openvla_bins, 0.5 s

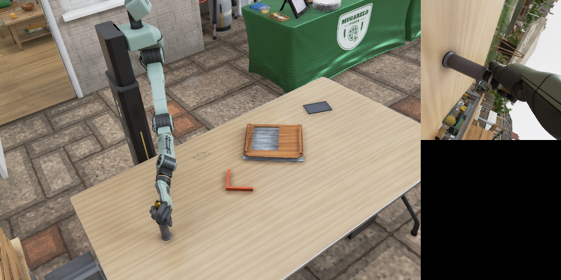R -258 331 1535, -67 70 -26, 68 42 -61, 0, tips 67 120 93, 29 76 115, 7 64 104, -16 59 93. Base. Camera 1331, -10 -77 -63

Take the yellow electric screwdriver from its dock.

124 103 102 131 127 127 1 128 128 128 128 124 126 128 127 126 128 126 126 128 128 128
